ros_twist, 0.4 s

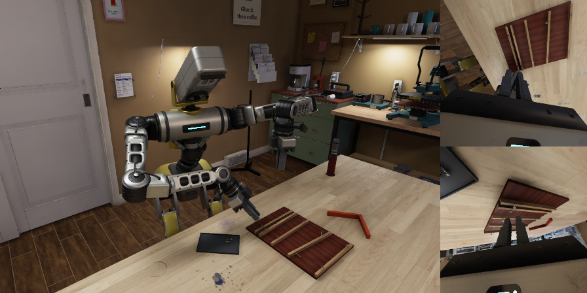R 399 124 78, 37 55 -75, -80 60 5, 11. L 387 223 258, 0 0 -100, 97 -26 0, 11. Base. Camera 1121 -346 679, -85 38 -36, 41 91 0

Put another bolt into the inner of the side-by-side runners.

right_twist: {linear: {x: -0.003, y: -0.121, z: 0.071}, angular: {x: 0.36, y: 0.99, z: -1.31}}
right_gripper: {position: 0.011}
left_twist: {linear: {x: 0.000, y: -0.003, z: -0.003}, angular: {x: 0.00, y: 0.00, z: 0.00}}
left_gripper: {position: 0.011}
cmd_vel: {linear: {x: 0.000, y: 0.000}, angular: {z: 0.000}}
